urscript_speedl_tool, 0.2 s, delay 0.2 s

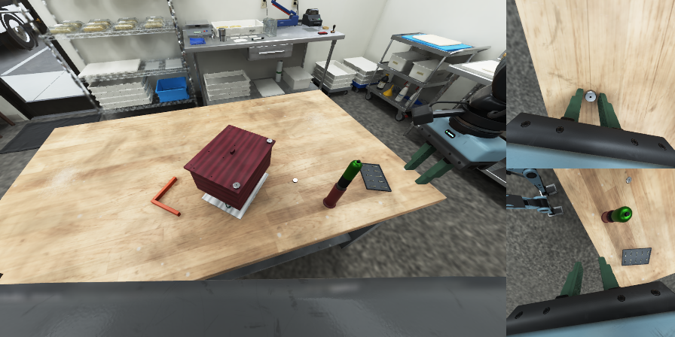R 367 292 235, 0 100 0, -2 0 100, 30. L -665 582 17, 0 100 0, -2 0 100, 28. Base. Camera 1354, 0 77 64, 100 0 0

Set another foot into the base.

speedl(in_tool([0.000, 0.000, 0.000, 0.00, 0.00, 0.00]), a=5) # right
rq_move(185) # right
speedl(in_tool([-0.010, 0.005, -0.017, 0.00, 0.00, 0.00]), a=5) # left
rq_move(255) # left
set_base([0.000, 0.000, 0.00])
